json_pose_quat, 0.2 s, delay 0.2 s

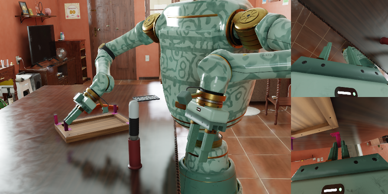R 481 -307 92, 76 -9 -64, 12 99 1, 12. L 403 329 162, 25 -6 -97, -26 -97 0, 50. Base. Camera 893 802 483, -57 -78 -26, -81 59 -3
{"right": {"position": [0.481, -0.307, 0.092], "rotation": [0.424, 0.057, 0.903, -0.023], "gripper": 0.012}, "left": {"position": [0.403, 0.329, 0.162], "rotation": [0.016, 0.983, -0.129, 0.127], "gripper": 0.050}, "base": [0.000, 0.000, 0.000]}

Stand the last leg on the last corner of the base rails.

{"right": {"position": [0.479, -0.308, 0.071], "rotation": [0.424, 0.056, 0.904, -0.023], "gripper": 0.000}}
